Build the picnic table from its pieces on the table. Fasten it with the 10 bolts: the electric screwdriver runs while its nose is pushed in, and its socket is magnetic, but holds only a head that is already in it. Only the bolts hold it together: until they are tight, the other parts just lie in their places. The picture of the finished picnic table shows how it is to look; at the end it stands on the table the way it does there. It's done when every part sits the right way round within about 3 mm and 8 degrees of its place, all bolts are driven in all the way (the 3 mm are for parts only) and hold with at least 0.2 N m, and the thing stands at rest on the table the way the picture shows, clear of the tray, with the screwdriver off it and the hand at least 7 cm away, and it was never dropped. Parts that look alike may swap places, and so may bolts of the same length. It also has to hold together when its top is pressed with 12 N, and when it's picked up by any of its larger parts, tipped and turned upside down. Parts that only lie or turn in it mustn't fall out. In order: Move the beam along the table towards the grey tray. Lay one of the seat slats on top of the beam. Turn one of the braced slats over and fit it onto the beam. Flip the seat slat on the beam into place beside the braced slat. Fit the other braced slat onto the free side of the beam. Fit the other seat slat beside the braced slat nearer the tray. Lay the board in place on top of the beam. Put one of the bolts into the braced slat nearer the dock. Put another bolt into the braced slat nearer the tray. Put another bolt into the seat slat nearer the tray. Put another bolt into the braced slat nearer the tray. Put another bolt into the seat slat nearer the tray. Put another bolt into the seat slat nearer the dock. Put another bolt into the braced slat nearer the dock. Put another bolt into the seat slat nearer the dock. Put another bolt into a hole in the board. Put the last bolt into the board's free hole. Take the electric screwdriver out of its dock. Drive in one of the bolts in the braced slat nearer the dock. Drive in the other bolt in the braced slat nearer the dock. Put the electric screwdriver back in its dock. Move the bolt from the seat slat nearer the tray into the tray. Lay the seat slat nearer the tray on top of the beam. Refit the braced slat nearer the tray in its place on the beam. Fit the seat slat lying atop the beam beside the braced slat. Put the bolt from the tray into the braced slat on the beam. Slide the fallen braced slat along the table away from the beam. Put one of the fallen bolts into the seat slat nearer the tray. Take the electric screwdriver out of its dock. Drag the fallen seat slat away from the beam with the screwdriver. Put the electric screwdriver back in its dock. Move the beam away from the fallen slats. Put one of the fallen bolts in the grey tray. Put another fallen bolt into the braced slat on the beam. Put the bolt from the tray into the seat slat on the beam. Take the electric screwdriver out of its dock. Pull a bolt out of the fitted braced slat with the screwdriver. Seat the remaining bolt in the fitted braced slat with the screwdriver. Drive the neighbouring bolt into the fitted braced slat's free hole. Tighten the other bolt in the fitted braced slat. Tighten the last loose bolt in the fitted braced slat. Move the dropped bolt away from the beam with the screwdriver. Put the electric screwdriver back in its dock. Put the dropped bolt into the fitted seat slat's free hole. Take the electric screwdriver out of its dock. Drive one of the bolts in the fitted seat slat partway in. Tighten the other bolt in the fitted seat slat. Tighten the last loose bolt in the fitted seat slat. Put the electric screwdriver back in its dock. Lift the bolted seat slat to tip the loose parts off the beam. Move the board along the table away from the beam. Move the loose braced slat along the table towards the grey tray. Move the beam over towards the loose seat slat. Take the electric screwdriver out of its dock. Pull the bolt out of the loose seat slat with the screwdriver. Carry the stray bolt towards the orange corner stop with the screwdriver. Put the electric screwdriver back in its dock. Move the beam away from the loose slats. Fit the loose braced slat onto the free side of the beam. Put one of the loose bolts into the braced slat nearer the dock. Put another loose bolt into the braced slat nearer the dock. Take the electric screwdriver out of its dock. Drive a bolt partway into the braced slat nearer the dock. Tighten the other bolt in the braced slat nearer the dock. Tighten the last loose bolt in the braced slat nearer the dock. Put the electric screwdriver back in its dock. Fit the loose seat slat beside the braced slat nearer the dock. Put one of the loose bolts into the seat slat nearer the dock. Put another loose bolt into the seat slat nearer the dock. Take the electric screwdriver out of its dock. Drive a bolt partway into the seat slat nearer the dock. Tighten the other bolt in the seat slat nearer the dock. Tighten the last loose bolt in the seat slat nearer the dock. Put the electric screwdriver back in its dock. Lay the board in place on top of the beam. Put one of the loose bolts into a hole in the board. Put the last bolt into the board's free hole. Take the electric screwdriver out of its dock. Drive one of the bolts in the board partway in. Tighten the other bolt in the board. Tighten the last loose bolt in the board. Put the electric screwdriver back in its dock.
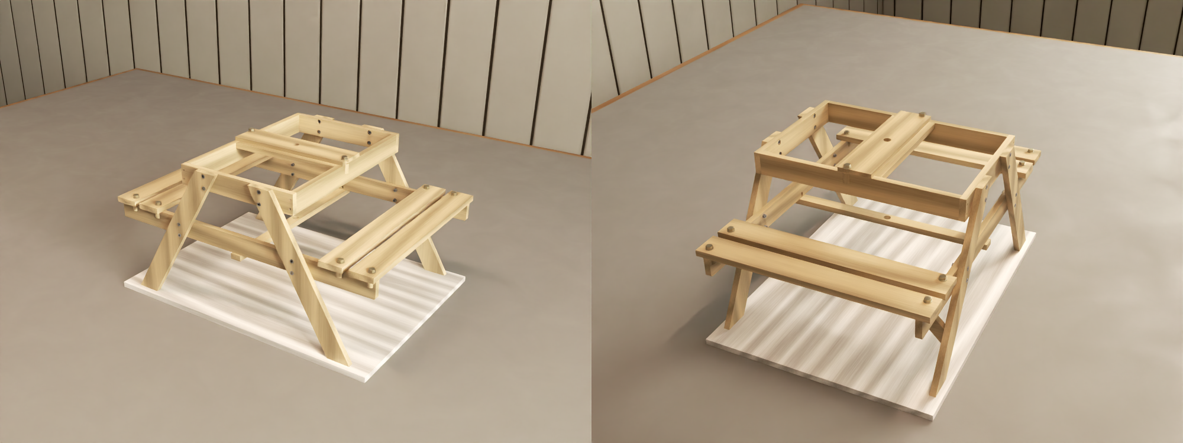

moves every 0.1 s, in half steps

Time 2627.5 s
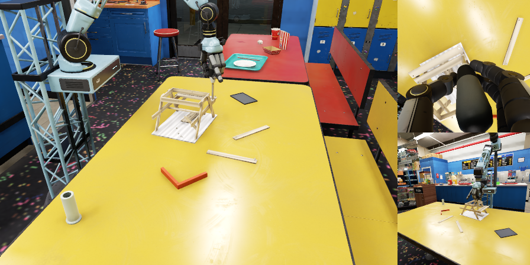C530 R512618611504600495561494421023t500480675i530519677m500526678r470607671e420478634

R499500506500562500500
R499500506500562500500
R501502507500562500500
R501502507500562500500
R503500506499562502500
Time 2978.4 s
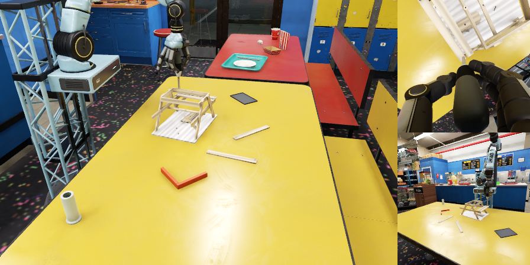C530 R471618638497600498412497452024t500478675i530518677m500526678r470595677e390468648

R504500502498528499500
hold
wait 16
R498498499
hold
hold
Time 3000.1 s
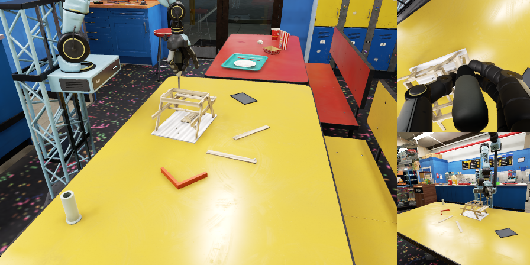C530 R473618634501600503567497574024t500478675i530518677m500526678r470595677e395463620

R505500503502438501500
R504500505502438501500
R503500506500436500500
R502498505500436500500
R502498505500438500500
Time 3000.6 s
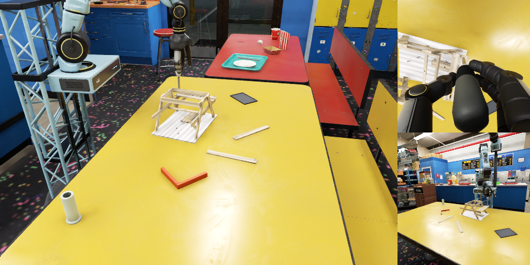C530 R474618635499600503513497599024t500478675i530518678m500526678r470595676e398464617

R503498506500438500500e508502498
R501498507502436501500
R499498506502436501500
R500498504500436500500m500478492
R500498504500436500500
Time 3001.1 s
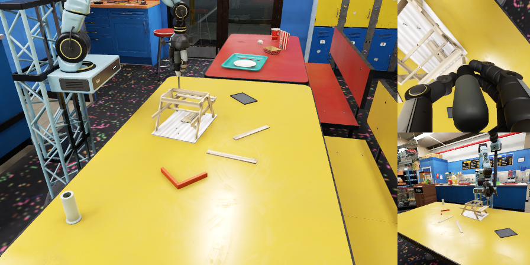C530 R474618636497600502459497591024t500478675i530518678m500526678r470595677e399464615

R499498506500438500500
R498498504502450501500
R498498499502496501500
R500500496500542500500
R500500496500562500500
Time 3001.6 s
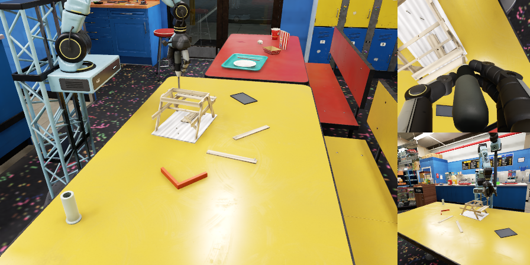C530 R474618637497600502448497585024t500478675i530518678m500526678r470595677e400465614

R498500495500564500500
R499500493500564500500
R499500493500564500500
R499500493500564500500e493500517
R497500494500564500500
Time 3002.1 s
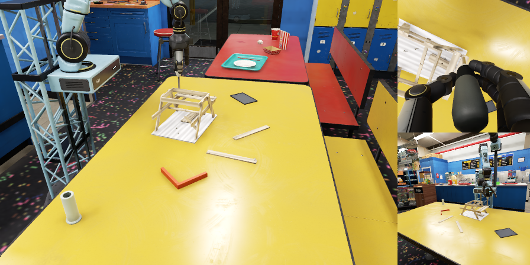C530 R474618635499600503507497600024t500478675i530518677m500526678r470595677e398464617

R496500495500564500500
R497500494500564500500
R497500494502562501500
R496500495502562501500
R495500497500564500500
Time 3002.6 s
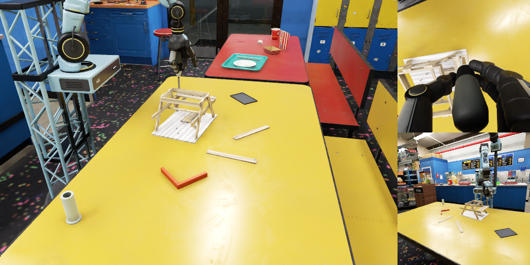C530 R473618634501600504562497578024t500478675i530518677m500526678r470595677e396463619

R494500499500564500500
R494500499499562502500
R495500497499562502500
R496500498500562500500
R494500499500564500500
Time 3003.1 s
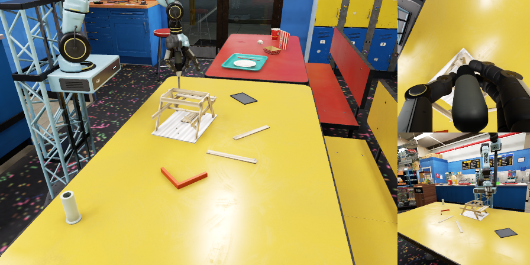C530 R472618633502600502596497529024t500478675i530518677m500526678r470595677e394463622

R494500499500564500500
R495500502500564500500
R495502502500562500500
R495502502500562500500
R494500503500564500500
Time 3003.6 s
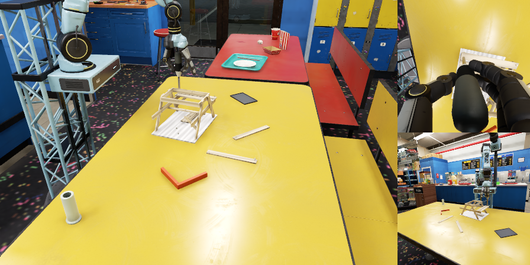C530 R471618634503600501597497475024t500478675i530518677m500526678r470595677e392463625

R494500503500564500500e492502523
R494500503500562500500
R494500506500562500500
R497500505500564500500
R499500506500564500500
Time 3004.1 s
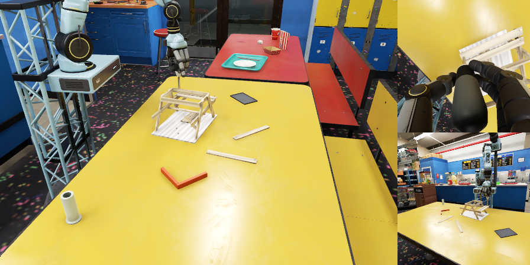C530 R469618635503600499565497424024t500478675i530518677m500526678r470595677e390463630

R499500506500564500500
R497500505500562500500
R499500506500562500500
R501500507500564500500
R502500505500564500500
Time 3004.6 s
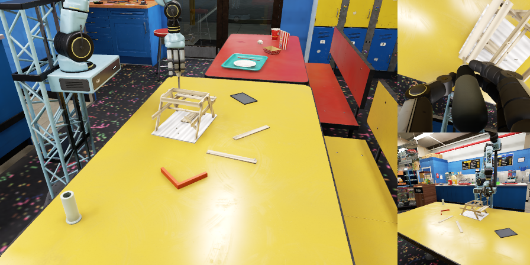C530 R469618637501600497504497400024t500478675i530518677m500526678r470595677e389464635

R502500505500562500500
R502500505500562500500
R503500506499564502500
R504500505500564500500
R504500505500556500500m500479492
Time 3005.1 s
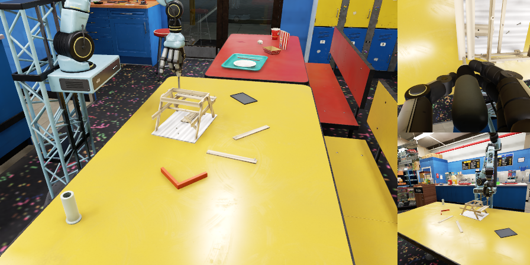C530 R470618638499600497447497415024t500478675i530518677m500526678r470595677e389466641

R501500503500532500500e499508522
R500500500500510500500
hold
hold
R500500500500500500500
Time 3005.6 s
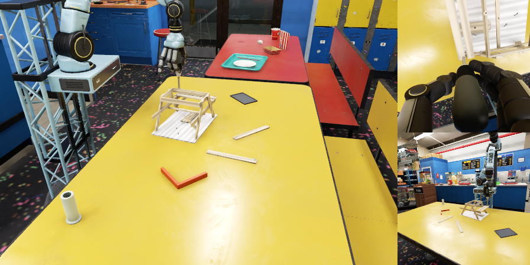C530 R470618638499600497440497420024t500478675i530518677m500526677r470595677e389467644

R502500501500512500500
R504500502500538500500
R505500503500556500500
R505500503500562500500
R506500501500564500500
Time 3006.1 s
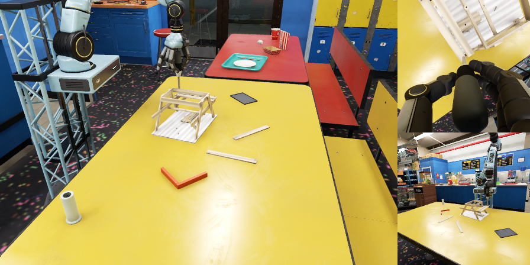C530 R471618639498600498412497452024t500478675i530518677m500526677r470595677e389468649

R507500499500564500500
R506500501500552500500
R503500499500526500500
hold
hold
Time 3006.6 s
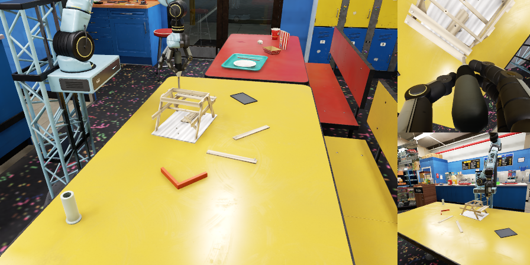C530 R472618639497600499402497481024t500478675i530518677m500526677r470595677e390470654

hold
hold
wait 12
R500498500
Rt500524490
R500496500
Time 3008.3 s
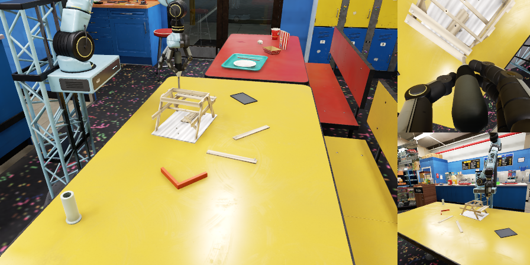C530 R472618639497600498402497480024t500478675i530518677m500526677r470595677e390470654

hold
hold
hold
hold
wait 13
R500496500
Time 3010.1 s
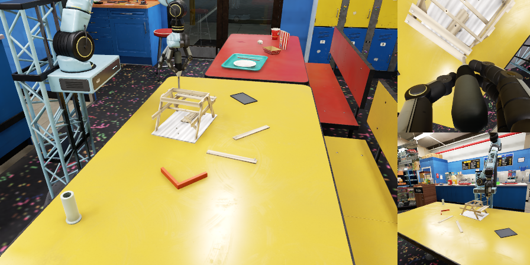C530 R472618639497600499402497480024t500478675i530518677m500526677r470595677e389470653

hold
hold
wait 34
R500496500
hold
hold
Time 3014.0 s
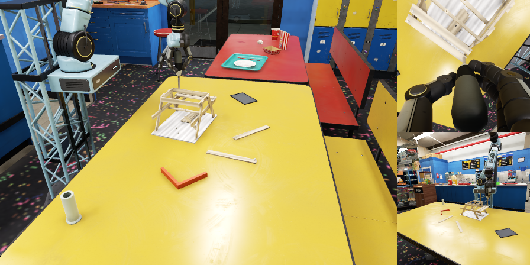C530 R472617639497600499402497480024t500478675i530518677m500526677r470595677e389470653

hold
hold
hold
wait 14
R500496500
hold
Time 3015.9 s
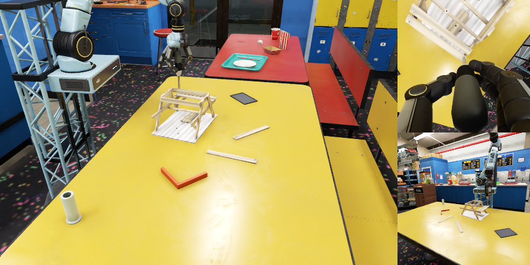C530 R472617639497600499402497480024t500478675i530518677m500526677r470595677e389470653

hold
hold
Rm500479493
hold
hold
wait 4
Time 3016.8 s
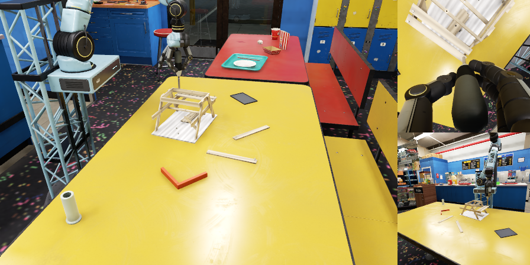C530 R472617639497600499402497480024t500478675i530518677m500526678r470595677e389470653

hold
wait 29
Rt500524489
hold
hold
hold
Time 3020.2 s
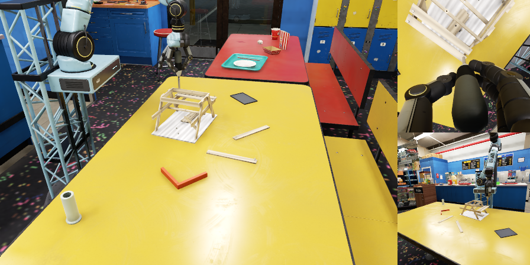C530 R472617639497600499402497480024t500478675i530518677m500526678r470595677e389470653

hold
hold
hold
hold
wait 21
R498496499
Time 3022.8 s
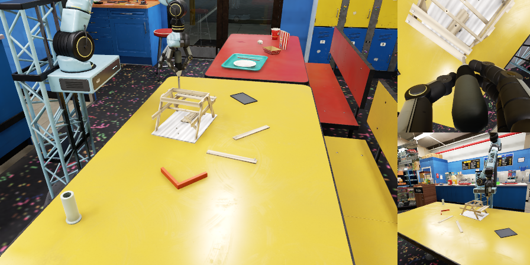C530 R472617639497600499402497480024t500478675i530518677m500526678r470595677e389470653

hold
hold
hold
hold
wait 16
R498496499
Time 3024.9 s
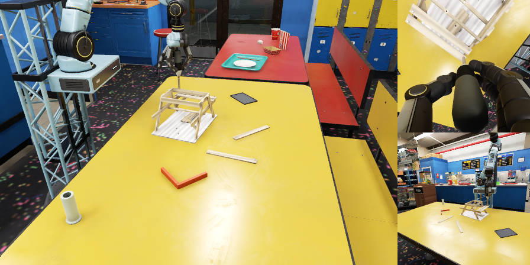C530 R472617639497600499402497480024t500478675i530518677m500526678r470595677e389470653

hold
R500496500
hold
R500496500
hold
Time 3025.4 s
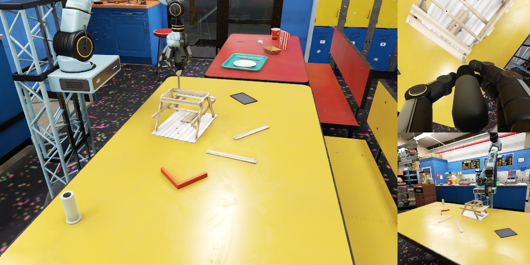C530 R472617639497600499402497480024t500478675i530518677m500526678r470595677e389470653

R500496500
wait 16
R499496497
hold
R499498497
R499498497
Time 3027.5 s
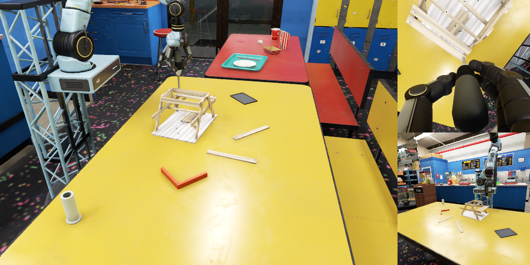C530 R472616639497600499402497480024t500478675i530518677m500526678r470595677e388469653

hold
hold
hold
hold
hold
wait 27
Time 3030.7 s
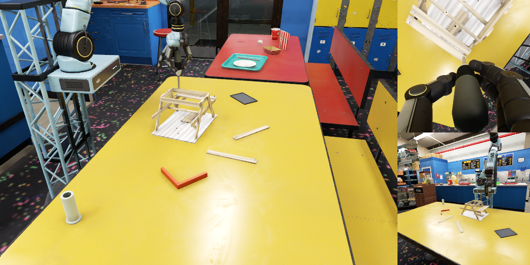C530 R472616638497600499402497480024t500478675i530518677m500526678r470595677e388469653

hold
hold
hold
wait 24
R502498501
hold
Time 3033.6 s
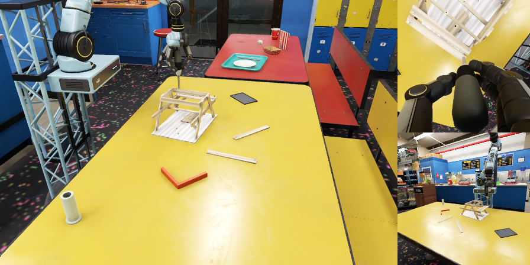C530 R472616639497600499402497480024t500478675i530518677m500526678r470595677e388470653

R501498503
R501498503
hold
hold
hold
